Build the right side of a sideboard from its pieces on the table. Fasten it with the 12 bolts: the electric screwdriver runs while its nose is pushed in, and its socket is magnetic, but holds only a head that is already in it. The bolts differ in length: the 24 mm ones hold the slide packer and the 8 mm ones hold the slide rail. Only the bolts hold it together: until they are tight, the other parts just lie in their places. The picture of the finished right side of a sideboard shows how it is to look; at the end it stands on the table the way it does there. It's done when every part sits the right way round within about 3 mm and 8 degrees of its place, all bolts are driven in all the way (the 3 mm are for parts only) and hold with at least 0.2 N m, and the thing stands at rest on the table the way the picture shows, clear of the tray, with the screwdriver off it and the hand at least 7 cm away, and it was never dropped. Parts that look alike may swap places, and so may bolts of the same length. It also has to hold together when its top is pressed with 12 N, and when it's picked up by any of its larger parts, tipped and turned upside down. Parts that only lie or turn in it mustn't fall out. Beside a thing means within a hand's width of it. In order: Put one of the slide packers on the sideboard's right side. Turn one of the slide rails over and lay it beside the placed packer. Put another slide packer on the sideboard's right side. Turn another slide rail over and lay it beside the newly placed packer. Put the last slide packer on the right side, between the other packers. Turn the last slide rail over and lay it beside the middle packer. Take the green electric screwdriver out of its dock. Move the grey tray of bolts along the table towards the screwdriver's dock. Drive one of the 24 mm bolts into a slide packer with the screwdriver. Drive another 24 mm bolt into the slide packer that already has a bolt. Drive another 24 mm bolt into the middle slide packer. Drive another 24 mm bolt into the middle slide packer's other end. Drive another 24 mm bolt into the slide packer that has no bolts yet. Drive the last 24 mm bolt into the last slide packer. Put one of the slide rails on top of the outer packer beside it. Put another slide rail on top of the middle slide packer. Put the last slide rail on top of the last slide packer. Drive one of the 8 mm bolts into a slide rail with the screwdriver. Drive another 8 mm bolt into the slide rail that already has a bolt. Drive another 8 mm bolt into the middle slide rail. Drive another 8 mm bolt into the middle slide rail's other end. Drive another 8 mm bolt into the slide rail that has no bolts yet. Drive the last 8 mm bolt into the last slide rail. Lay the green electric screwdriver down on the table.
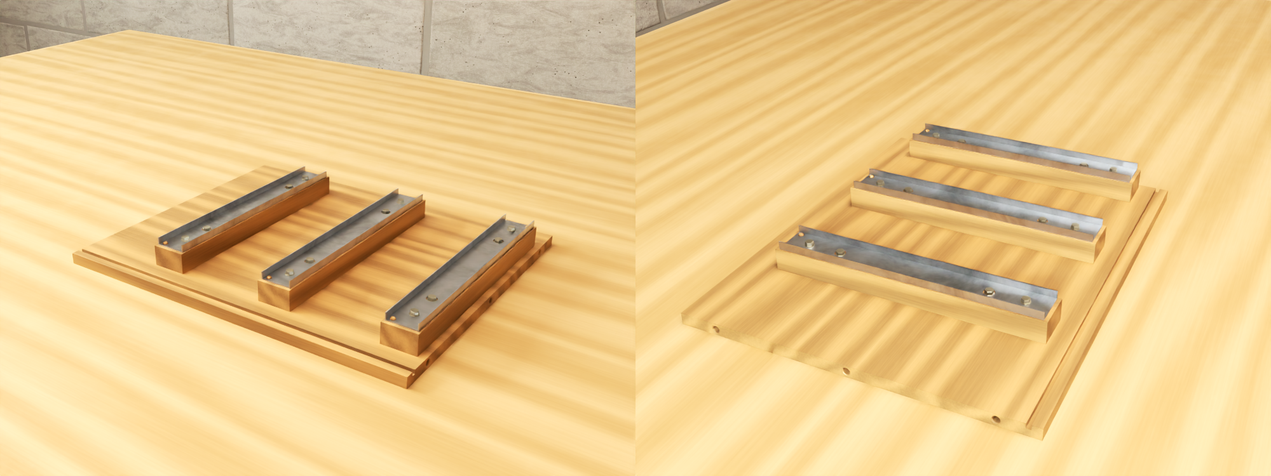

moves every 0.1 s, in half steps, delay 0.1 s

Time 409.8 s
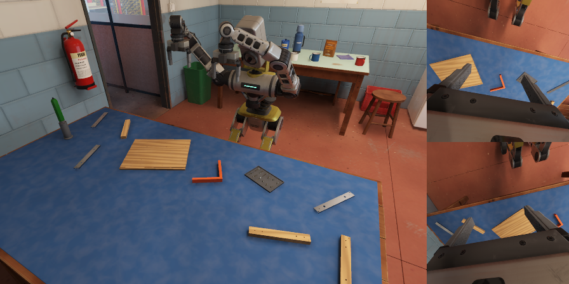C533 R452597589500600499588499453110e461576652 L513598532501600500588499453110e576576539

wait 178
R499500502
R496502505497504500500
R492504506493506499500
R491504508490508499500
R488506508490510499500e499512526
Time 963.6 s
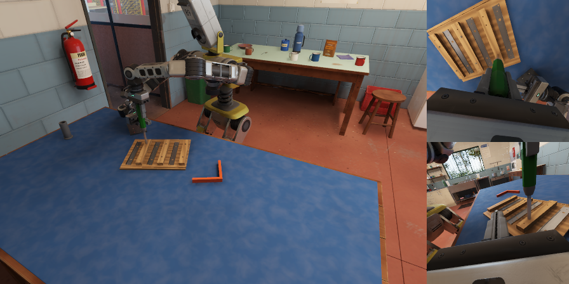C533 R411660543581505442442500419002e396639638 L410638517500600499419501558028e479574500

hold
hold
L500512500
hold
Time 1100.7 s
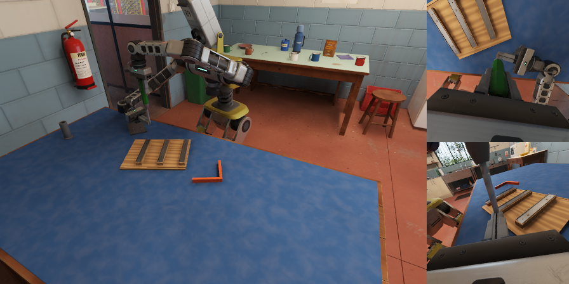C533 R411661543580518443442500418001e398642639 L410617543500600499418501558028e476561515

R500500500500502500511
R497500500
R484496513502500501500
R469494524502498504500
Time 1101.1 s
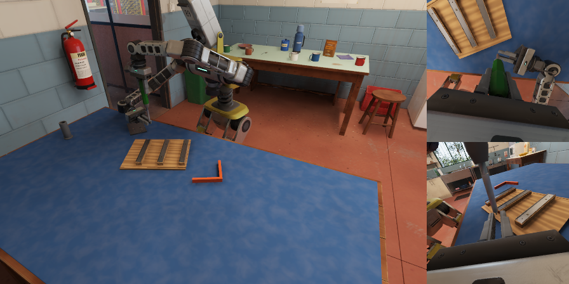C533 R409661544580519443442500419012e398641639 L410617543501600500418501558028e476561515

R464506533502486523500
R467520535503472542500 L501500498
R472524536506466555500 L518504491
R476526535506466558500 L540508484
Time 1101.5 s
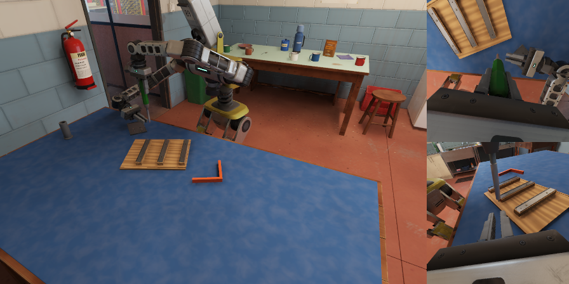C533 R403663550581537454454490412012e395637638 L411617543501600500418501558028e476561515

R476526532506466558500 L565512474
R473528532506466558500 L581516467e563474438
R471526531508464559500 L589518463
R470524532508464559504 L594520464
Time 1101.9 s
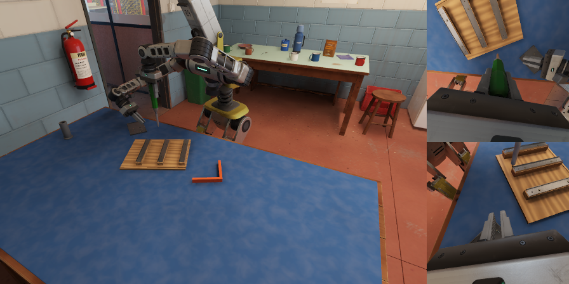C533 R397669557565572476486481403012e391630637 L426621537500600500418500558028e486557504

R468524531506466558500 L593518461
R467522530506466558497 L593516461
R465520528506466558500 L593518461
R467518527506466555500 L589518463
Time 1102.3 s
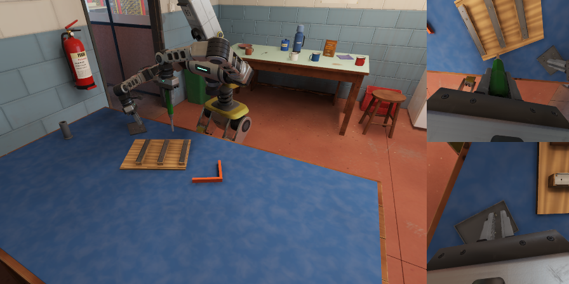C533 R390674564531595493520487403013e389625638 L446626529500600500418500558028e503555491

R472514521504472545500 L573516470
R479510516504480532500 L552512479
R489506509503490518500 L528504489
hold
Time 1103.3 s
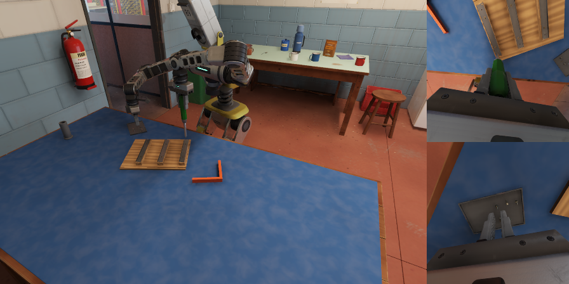C533 R385677568501600500540499409013e388623641 L461629523501600500418501558028e519557483

hold
hold
hold
hold
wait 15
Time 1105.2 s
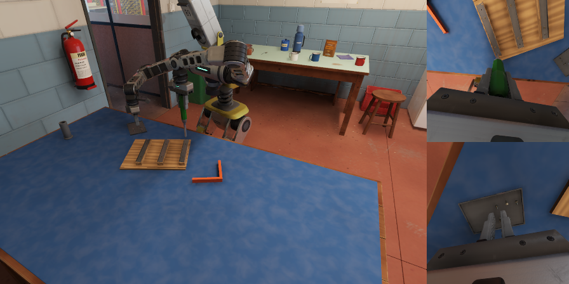C533 R385677568501600500540499409013e388623641 L461629523501600500418501558028e519557484

hold
hold
hold
hold
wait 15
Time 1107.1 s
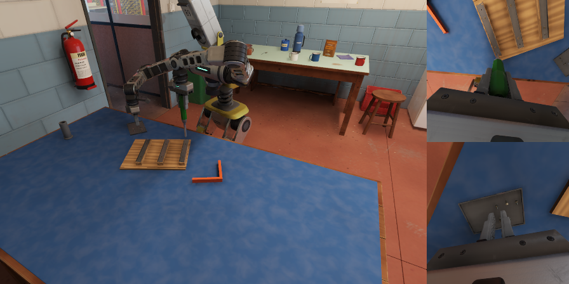C533 R385677568501600500540499409013e388623641 L461629523501600500418501558028e519557484

hold
hold
hold
hold
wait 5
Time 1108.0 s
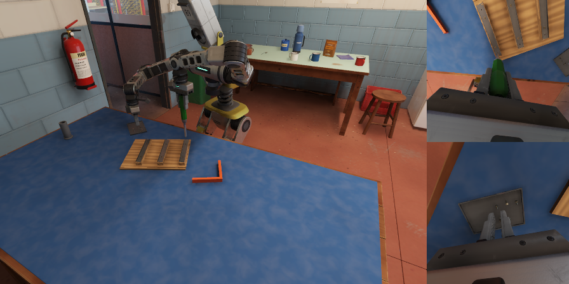C533 R385677568501600500540499409013e388623641 L461629523501600500418501558028e519557484

hold
hold
hold
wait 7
R502508501500498500500 L500506500499500502500
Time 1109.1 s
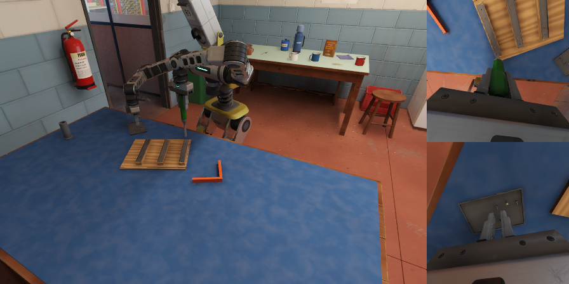C533 R385677568501600500540499409013e388623641 L461629523501600500418501558028e519557484

R503518503500494500500 L498516499e497498500
R503524503500494500500 L500520497
R501522498500496500500 L500518500
R498516499 L500514500
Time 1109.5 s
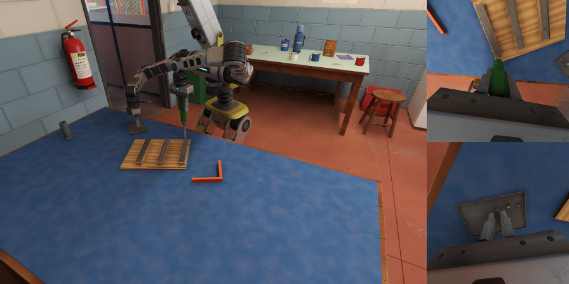C533 R385681569501600500544499410013e389624641 L461633522500600499418500558028e518557483

R497512500 L500508500
R497508500 L502504501
R497504497500498500494 L502502501
L502500501
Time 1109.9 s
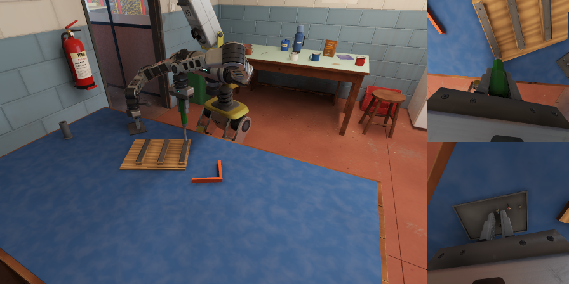C533 R384683568501600500544500410012e389625641 L461635522500600499418501558028e517558483

hold
R502498501 L499498502
R506498502 L496498502
R507500504 L497498497
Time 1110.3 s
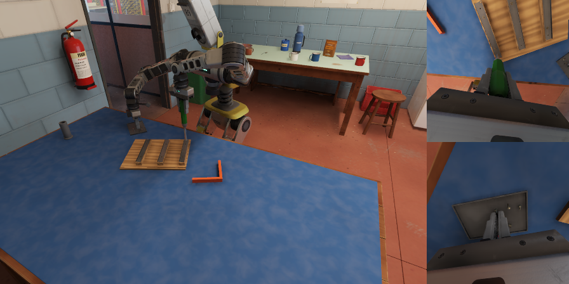C533 R384683568500600500545500411004e389625640 L461635523500600499418501558028e517558483

R505502504 L501498493
R503504503 L504500498502500501500
R503504500500502500495 L505500507
R503502500 L499498507
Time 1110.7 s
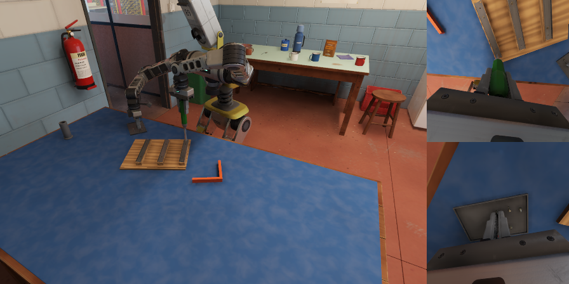C533 R386683569500600500545500410004e389625641 L461635522500600500418500558028e518559483

L493498502
L495498496
L502500494
L503502497
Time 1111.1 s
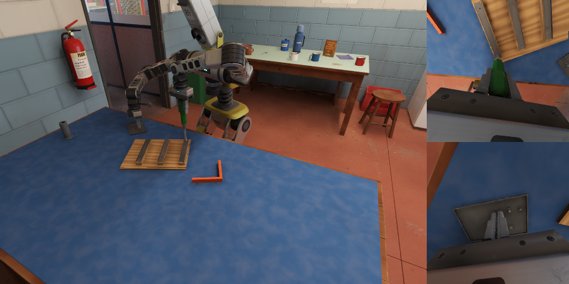C533 R386683569500600500544500410002e389625641 L461635522501600500419501558028e517558483

L500504503
R500502500
L499500502
hold
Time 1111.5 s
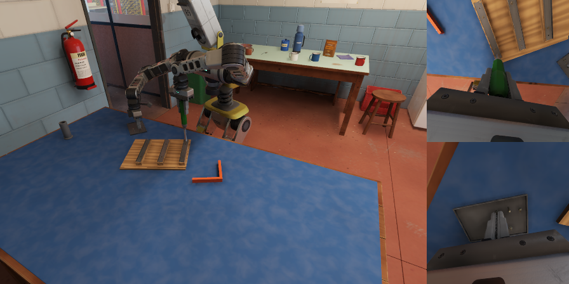C533 R386683569500600500544500410002e389625641 L461636522500600499419501558028e517559483

hold
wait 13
R500488500 L500504500
R500470500 L500506500
R507456495499506489500 L500510500
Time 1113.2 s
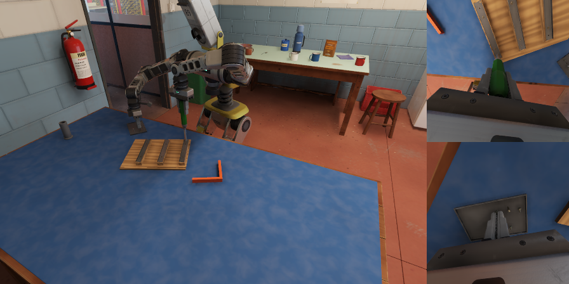C533 R386682569501600500544499410002e389624641 L461636522500600499419501558028e517559483

R519452487499516473500 L500510500
R528462476497526461500 L500510500
R534478469496530452500 L500512500
R537486469494532448500 L500512500
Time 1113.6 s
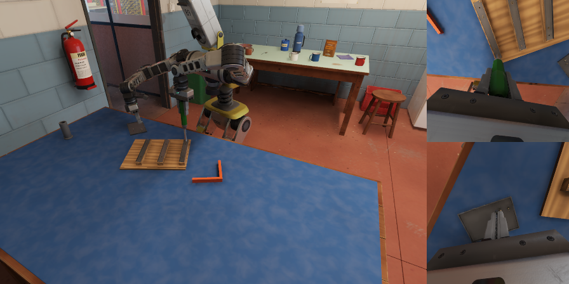C533 R391673565523597496530490405002e388623639 L461637522500600499419501558028e516559483

R536488467496532446500
R534486466496532446500
R534484466494532448500
R533484468496534449500
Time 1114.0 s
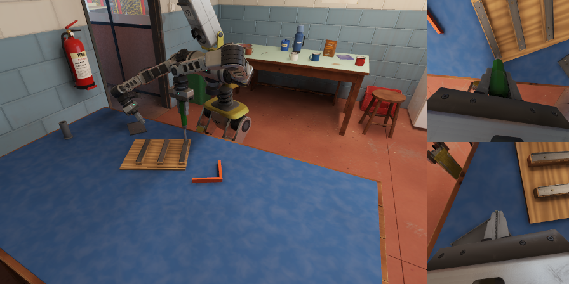C533 R399669558557580484499480402002e389627636 L461637522500600499419501558028e516559483

R531482466497534448500
R528480464494532448500
R527480465494532448500
R527480465496532449500 L500510500
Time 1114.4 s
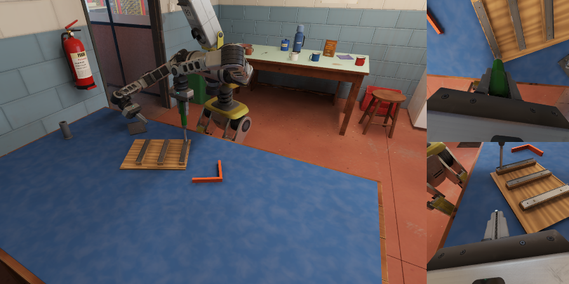C533 R405665551577552464468484407002e392633636 L461637522500600499419501558028e516559483

R526480467496532449500
R519484472497528458500 L500512500
R514490478498520469500
R509494487498510480500
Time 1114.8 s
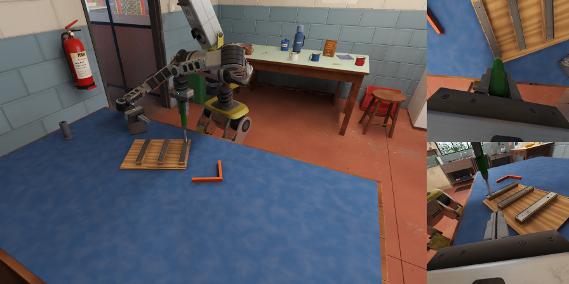C533 R410661544581524446445497417002e397640638 L461637522500600499419501558028e516559483

hold
hold
hold
hold
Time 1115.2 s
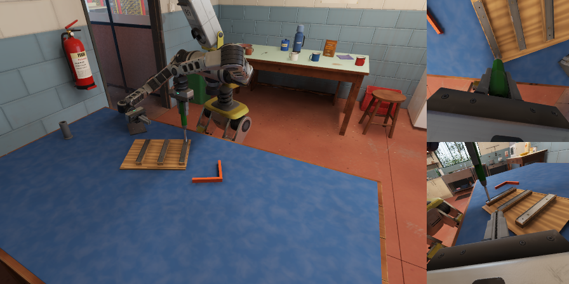C533 R411661543580518443442501418002e399642638 L461637522500600499419501558028e516559483

hold
hold
hold
L500510500
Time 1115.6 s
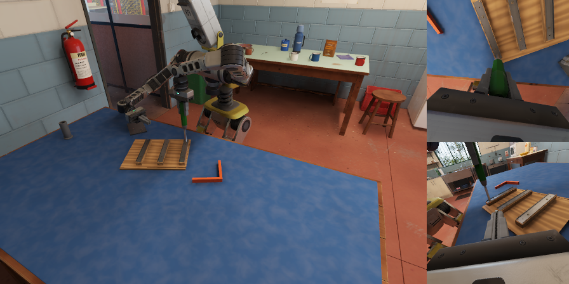C533 R411661543580518443442500418002e399641638 L461638522500600499419501558028e516559483

hold
L500510500
hold
L500510500
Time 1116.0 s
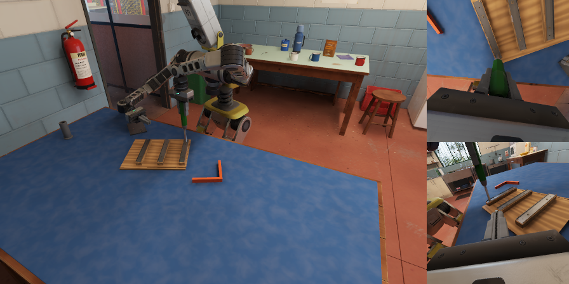C533 R411661543580519443442500418002e399641638 L461638522500600499419501558028e516559483

hold
hold
hold
hold
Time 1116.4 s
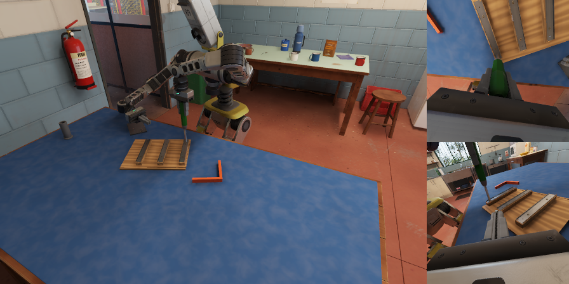C533 R411661543580519443442500418002e399641638 L461638522500600499418501557028e516559483

hold
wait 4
L500504500502496501500
L500494500502492501500
L499488502502492501500
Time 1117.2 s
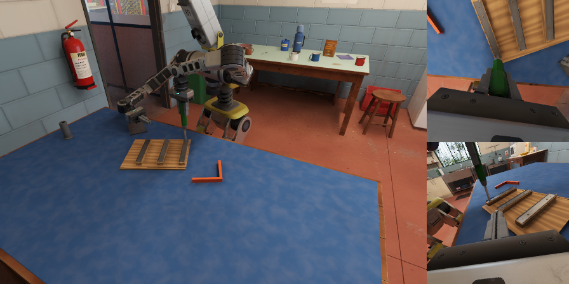C533 R411661543580519443442500418002e399641638 L461638522500600499418501557028e516559483

L499486502
L499484502500498500500
hold
hold
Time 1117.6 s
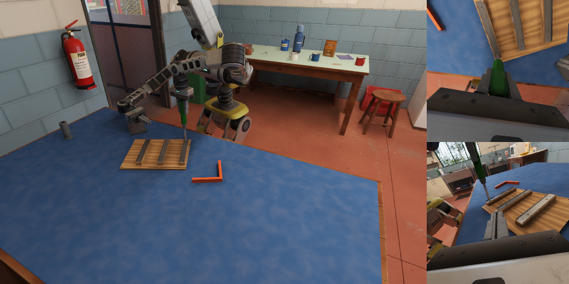C533 R411661543580519443442500418002e399641638 L461635523500600499416500554028e517558483

hold
hold
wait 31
L500484500
L498464499
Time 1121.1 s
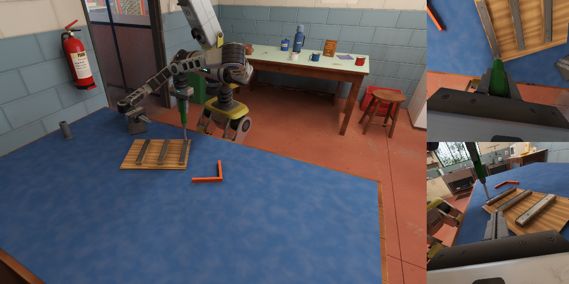C533 R411661543580519443442500418002e399641638 L461635523500600499416501554028e517558483

L477454509
L444456523500502500500
L420460532e432482539
L414466537500502500500
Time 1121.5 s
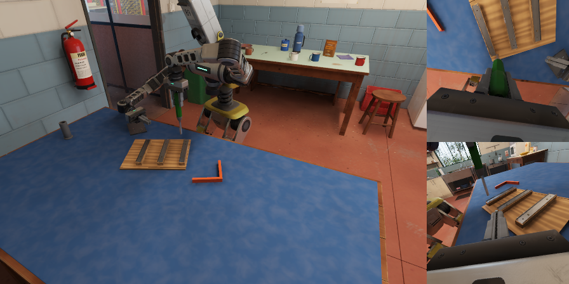C533 R411661543580519443442500418002e399641638 L453625526501600499416501554028e513555486

L414470537
L412472535500504503500
L412472535
L414472537500502500500
